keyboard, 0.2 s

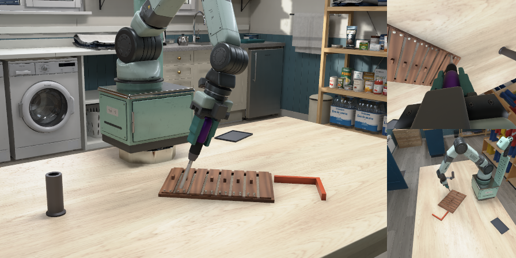R 18 320 1196, -32 95 4, -79 -25 -56, 35. Camera 1243, 0 24 97, 100 -1 0

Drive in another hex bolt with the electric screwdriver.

> a13 r6 w2 k1 l7 x35
